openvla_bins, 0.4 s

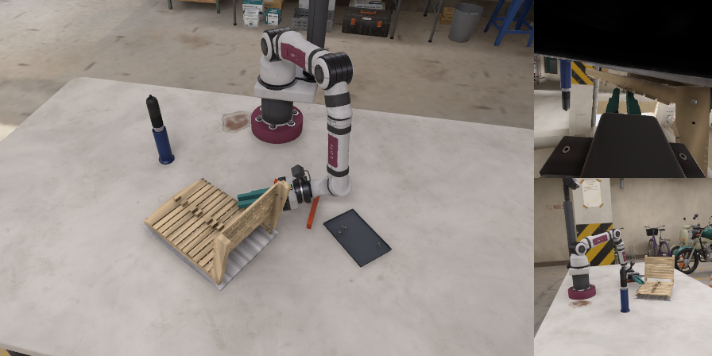R -62 59 961, -98 18 8, 8 73 -67, 12. Camera 765, -1 -71 -70

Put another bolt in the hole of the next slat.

133 119 119 118 138 130 39
